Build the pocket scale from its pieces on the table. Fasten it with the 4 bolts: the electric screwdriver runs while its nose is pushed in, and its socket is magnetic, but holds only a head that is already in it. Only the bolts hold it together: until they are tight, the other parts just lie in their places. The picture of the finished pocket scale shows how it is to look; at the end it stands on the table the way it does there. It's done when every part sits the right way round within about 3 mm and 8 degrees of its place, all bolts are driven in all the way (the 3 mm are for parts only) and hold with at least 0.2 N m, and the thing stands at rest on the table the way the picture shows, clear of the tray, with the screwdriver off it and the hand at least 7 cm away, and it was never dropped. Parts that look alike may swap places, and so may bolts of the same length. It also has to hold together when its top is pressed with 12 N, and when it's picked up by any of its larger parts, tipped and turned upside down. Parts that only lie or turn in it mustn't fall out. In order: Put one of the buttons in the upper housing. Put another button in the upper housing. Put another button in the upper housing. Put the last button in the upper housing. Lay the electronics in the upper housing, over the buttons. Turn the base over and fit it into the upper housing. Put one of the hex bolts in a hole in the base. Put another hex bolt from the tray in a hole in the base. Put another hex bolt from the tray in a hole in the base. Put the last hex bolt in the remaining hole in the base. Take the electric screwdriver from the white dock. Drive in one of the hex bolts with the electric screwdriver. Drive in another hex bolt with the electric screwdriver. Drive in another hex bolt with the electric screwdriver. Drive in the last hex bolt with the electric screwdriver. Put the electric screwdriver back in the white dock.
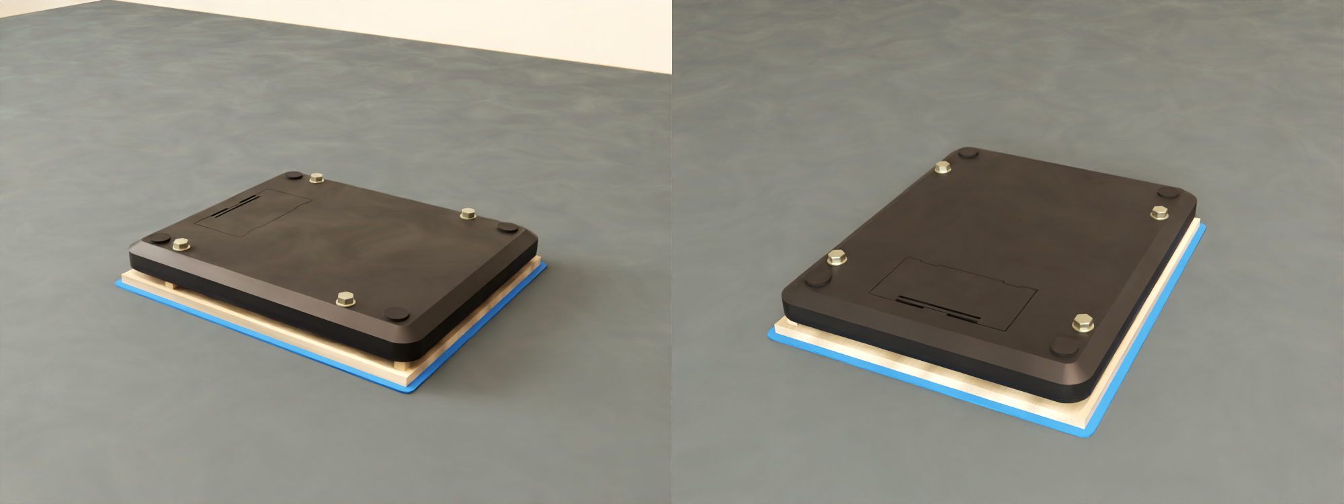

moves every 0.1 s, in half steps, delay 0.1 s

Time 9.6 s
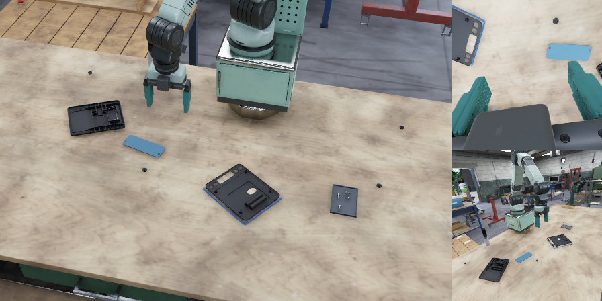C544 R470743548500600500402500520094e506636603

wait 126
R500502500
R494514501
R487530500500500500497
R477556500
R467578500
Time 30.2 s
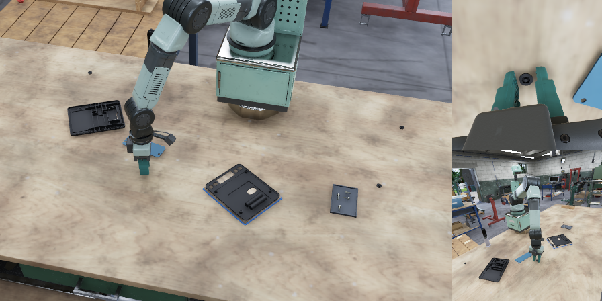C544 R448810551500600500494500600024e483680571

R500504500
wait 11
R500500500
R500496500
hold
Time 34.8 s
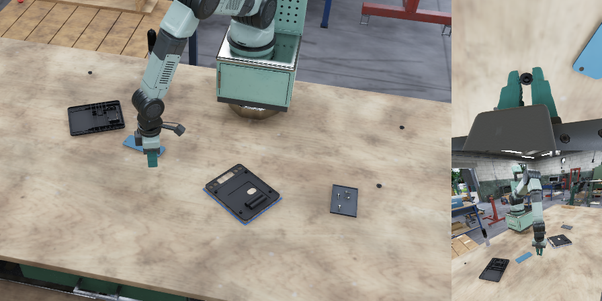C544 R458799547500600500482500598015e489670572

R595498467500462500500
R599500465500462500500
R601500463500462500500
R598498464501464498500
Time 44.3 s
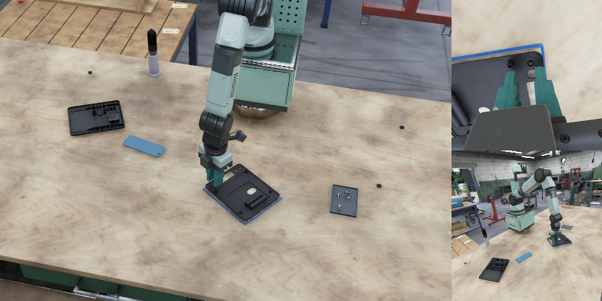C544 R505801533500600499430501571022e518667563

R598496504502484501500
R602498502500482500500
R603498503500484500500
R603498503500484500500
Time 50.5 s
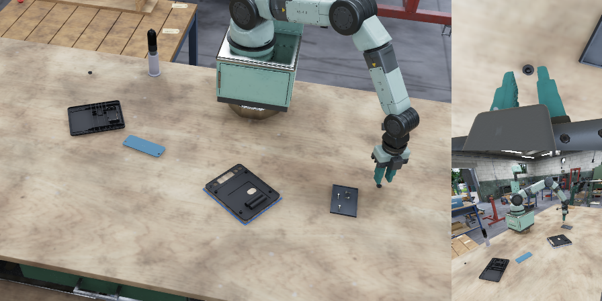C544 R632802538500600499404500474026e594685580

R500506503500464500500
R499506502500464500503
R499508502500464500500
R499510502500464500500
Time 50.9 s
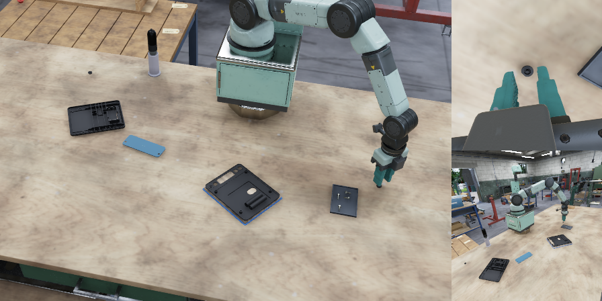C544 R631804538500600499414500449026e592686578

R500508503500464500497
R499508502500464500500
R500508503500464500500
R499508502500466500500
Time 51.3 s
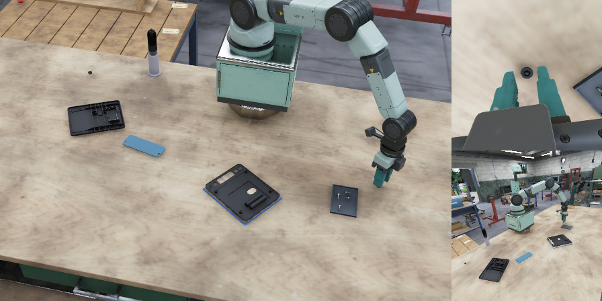C544 R631806539501600499431500428026e590687576

R499512502500470500500
R499514502500478500500
R500514500500490500503
R500512500
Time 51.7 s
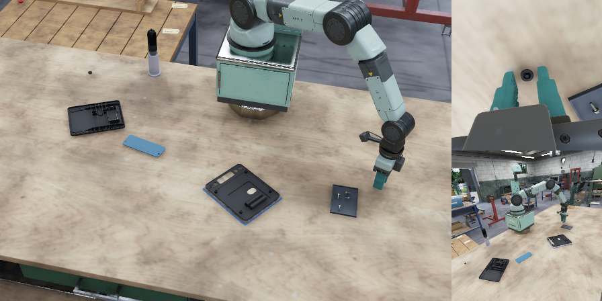C544 R631808539501600499448500415026e589689574

R500510500500500500497
R502506501
R500504500
R500504500
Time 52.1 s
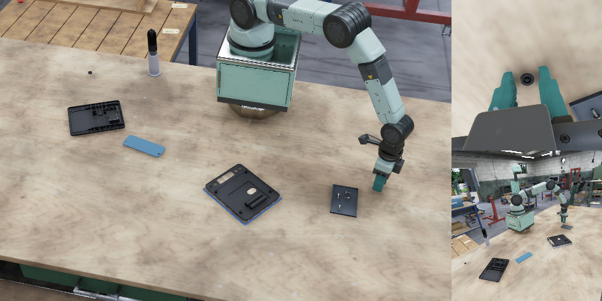C544 R631810539501600499449500414028e590690574

R500504500
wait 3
R500502500500500500503
R500502500500500500503
R500502500500500500503
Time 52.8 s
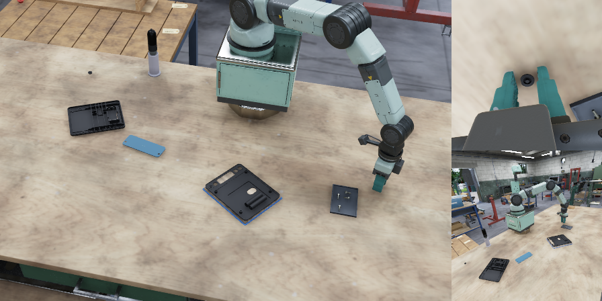C544 R631811539500600500449500414028e590691574

R502502501500500500497
hold
hold
hold
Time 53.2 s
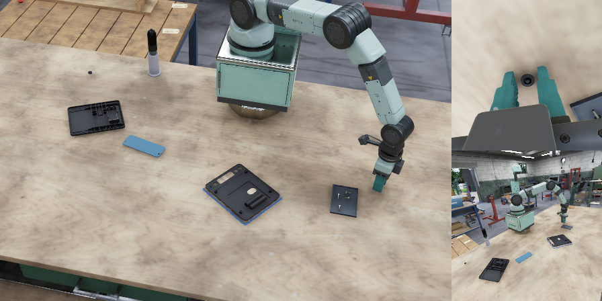C544 R631811539500600500449500414026e590691574

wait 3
R500502500500500500503
R500502500500500500503
R500502500500500500503
R500502500500500500497
R500500500
R500496500
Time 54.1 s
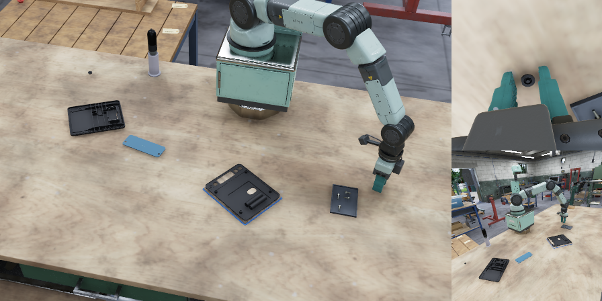C544 R631811539500600500449500414029e590691574

hold
R501496498498500499497
hold
R500500500500500500497
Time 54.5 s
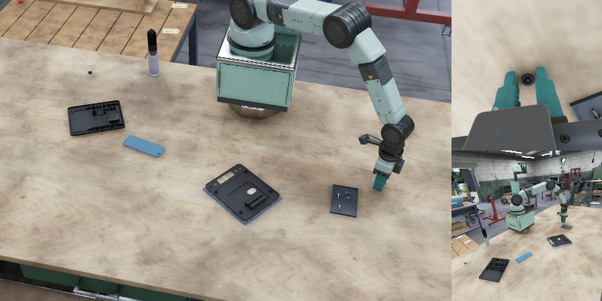C544 R631810539500600500449500414023e590690574

hold
R500500500500500500497
hold
R500500500500500500497
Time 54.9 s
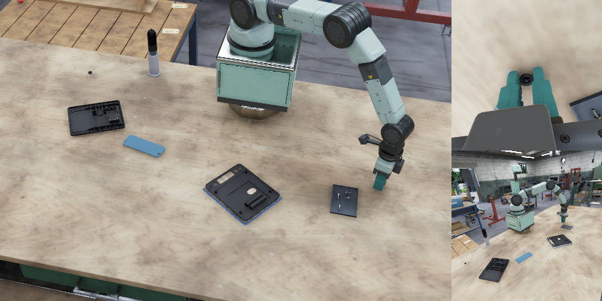C544 R631810539500600499449500414017e590690574

hold
R500500500500500500497
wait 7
Re493502492
hold
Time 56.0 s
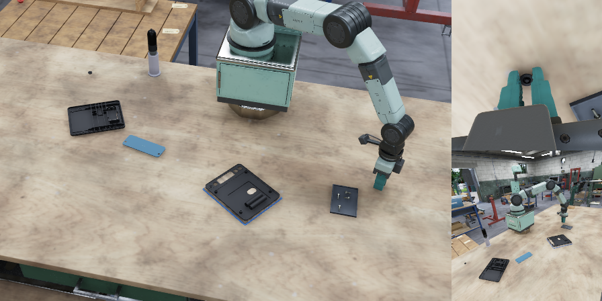C544 R631810539500600499449500414015e590690574

hold
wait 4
R500498500
R498488499
R497474500
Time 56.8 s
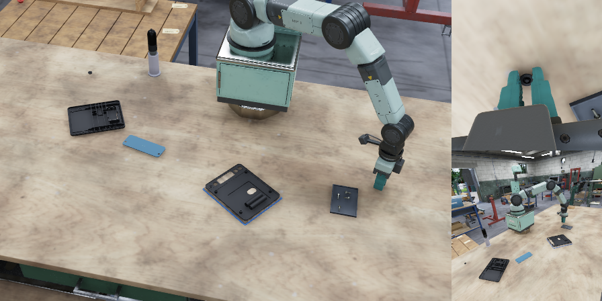C544 R631810539500600499449500414015e589690573

R483456502500508500500
R464444508500518500500
R436456509500532500500
R414482510502544501500
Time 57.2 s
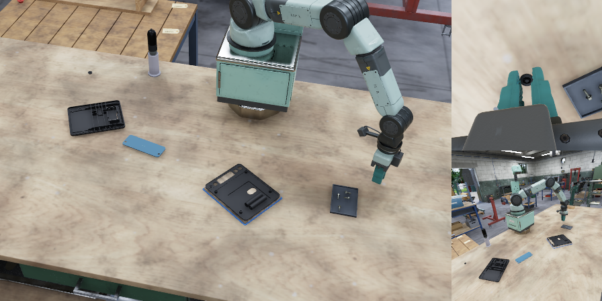C544 R627801540501600499444500417015e586681575

R400496512502550501500
R399498514500550500500
R395498513500552500500
R393496512500552500500
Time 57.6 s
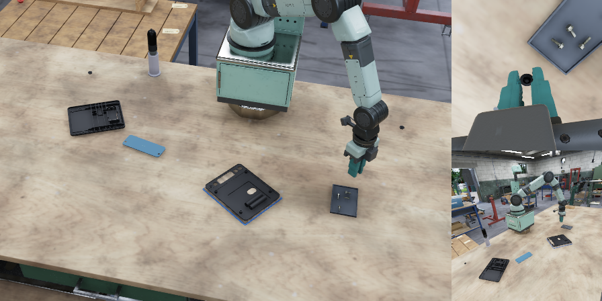C544 R610799542500600499422500437015e579671575

R393496512500550500500
R395496513502548501500
R395498513502552501500
R399498511500552500500
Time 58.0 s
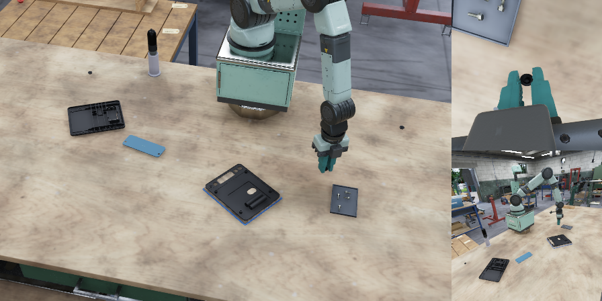C544 R585798545501600499403500475015e569665574

R400498509500550500500
R402500511502550501500
R400500512502550501500
R399500514500550500500
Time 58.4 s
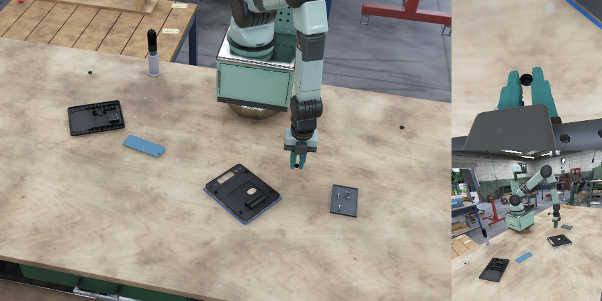C544 R563798547500600499401500513015e557661571

R396500514500550500500
R398498515500550500500
R399498514500550500500
R405500513502548501500
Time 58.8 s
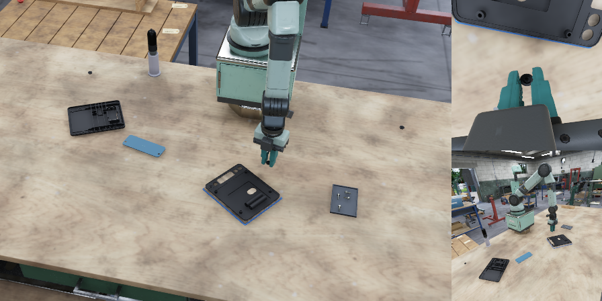C544 R545798549500600499410501543015e541659568

R423512509502540501500
R445522506500528500500
R468528503499516502500
R488526503499506502500
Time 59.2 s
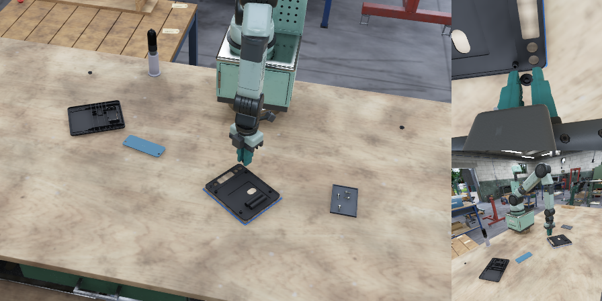C544 R525800552500600500430500571015e527661566

R499516502
R500508500
hold
hold
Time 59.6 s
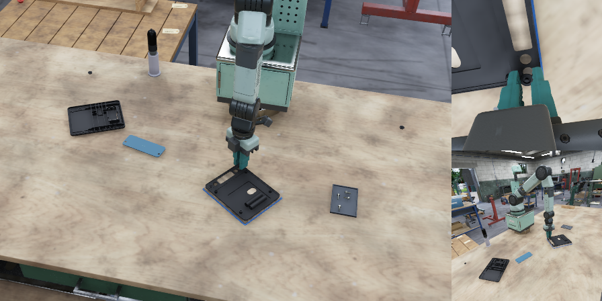C544 R523804552500600499432500573015e525664564

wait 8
R499502502
R496506502
R496508502
R500508500
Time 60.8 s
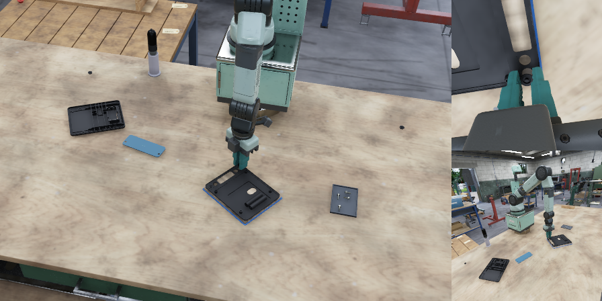C544 R523804552500600499432500573015e525665564

R500506500
R500506500
R500506500
R500504500500500500506
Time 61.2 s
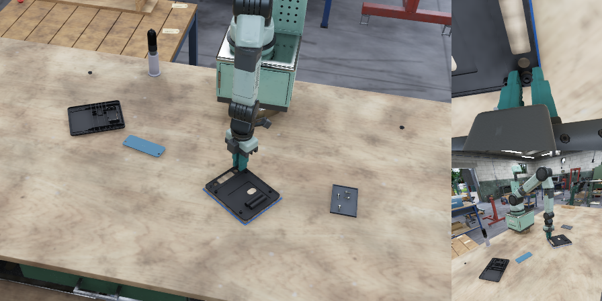C544 R523806553500600499432500573015e524666563

hold
hold
hold
hold
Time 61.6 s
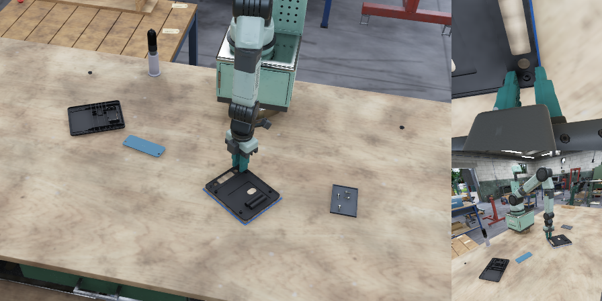C544 R523806553500600499432500573021e524667563

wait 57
R500494500
R500482500
R512472504500498500505
R540466513500490500500
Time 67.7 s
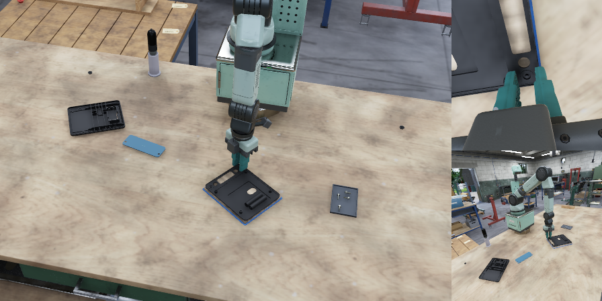C544 R523806553500600499432500573021e525665564

R567470524500482500500
R587482534500478500500
R597494538501476498500
R597496538500476500500
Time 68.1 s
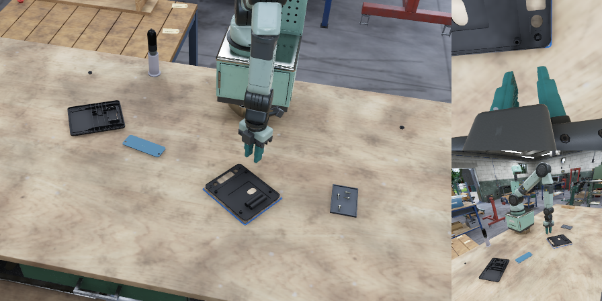C544 R536799557500600499424500565026e536659568

R597496538500474500500
R598496539500474500500
R601498539501474498500
R598500537501474498500
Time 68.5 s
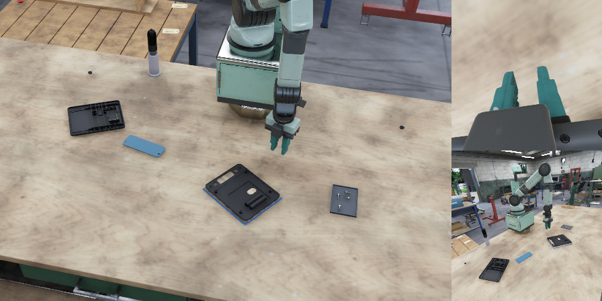C544 R557798566500600499413500550026e554658572

R596500535500474500500
R596500535500476500500
R599498538500476500500
R601498536500474500500
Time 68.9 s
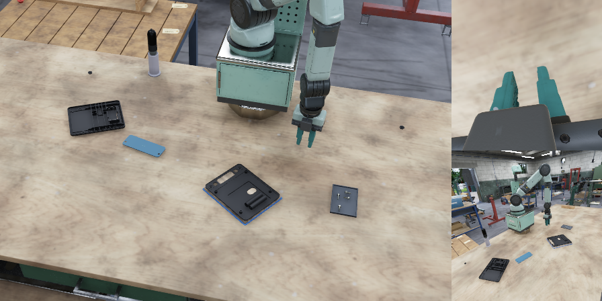C544 R578798573500600499405500533026e572658581

R599498538500474500500
R597498541500474500500
R596498543500474500500
R595496540501474498500
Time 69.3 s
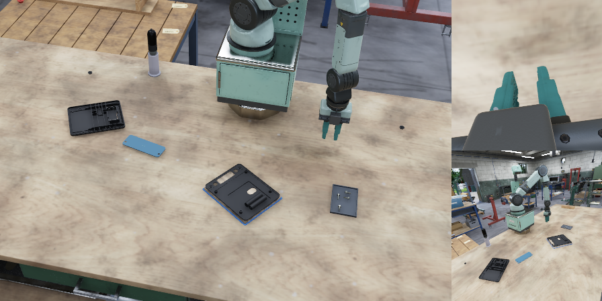C544 R596798581500600499401500517026e588659596

R596496535501476498500
R597500534500476500500
R598500537500474500500
R599498538500474500500
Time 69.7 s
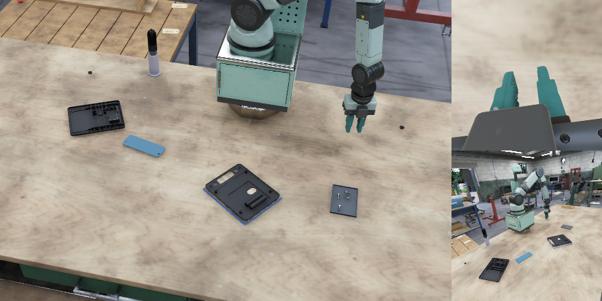C544 R619797590500600500400500496026e599662609

R599498538498474499500
R601498539498474499500
R601498539501474498500
R599498538501476498500
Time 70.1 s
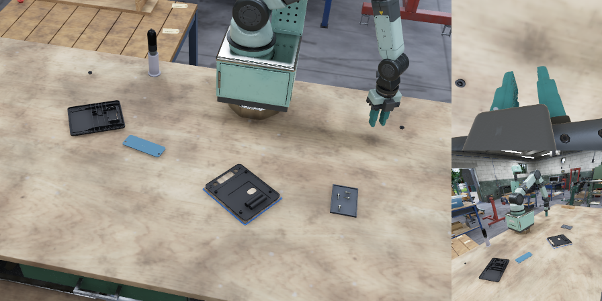C544 R638797597500600499402500479026e607667621

R595500534500476500500
R590504530500476500500
R570510520500482500500
R542518514501490498500
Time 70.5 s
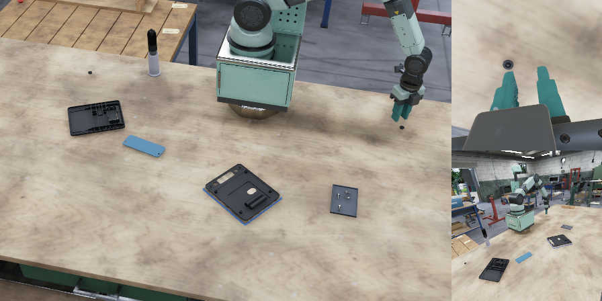C544 R661797606500600500409500459026e613676627

R516520505500496497500
hold
hold
R500500500500500500500
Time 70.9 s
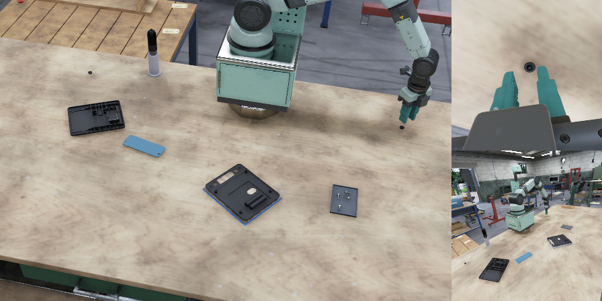C544 R666800607501600500411500455026e615681628

hold
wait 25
R500500500500500500503
R499502502500510500500
R499504502500520500500
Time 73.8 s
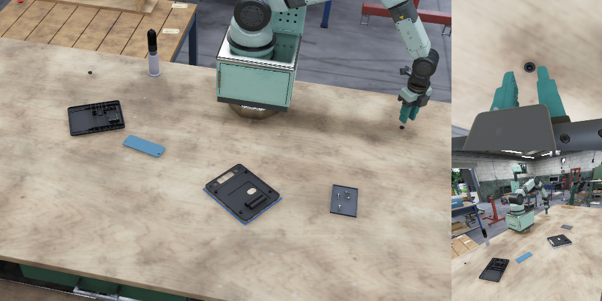C544 R666800607501600500410500456029e615681628

R499506502500530500497
R499506502500536500500
R499506502500538500500
R499506502500538500500
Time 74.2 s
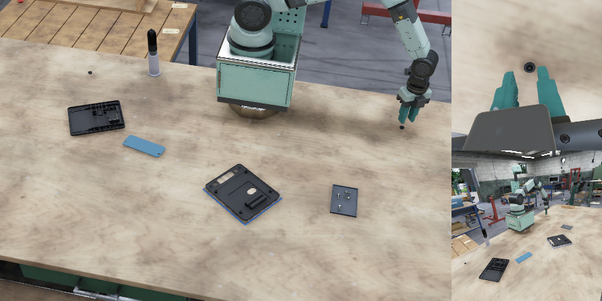C544 R666801608501600500403500478026e616682630

R498506499500538500500
R499506502500538500500
R500506500500538500500
R500506500500538500503
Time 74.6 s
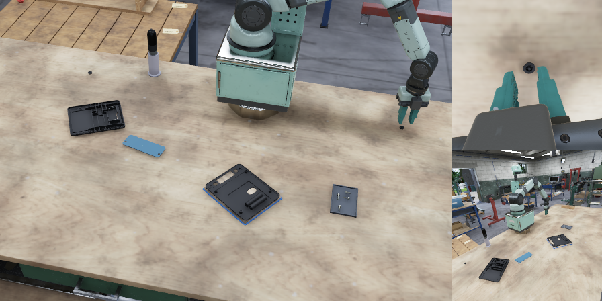C544 R666803608500600500400500505026e617683632

R499506502500538500500
R499506502500538500497
R497506500500538500500
R498506499500538500500
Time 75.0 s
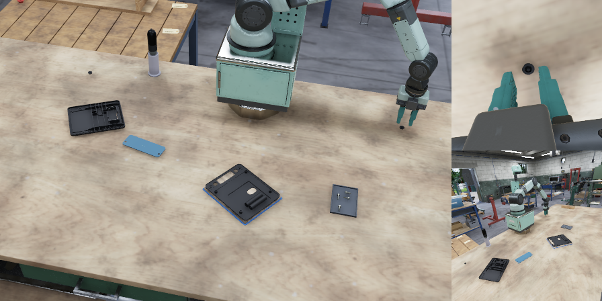C544 R666804608500600500406500534029e618685635

R499506502500538500500
R500506500500538500500
R499506502500538500500
R499506502500538500500
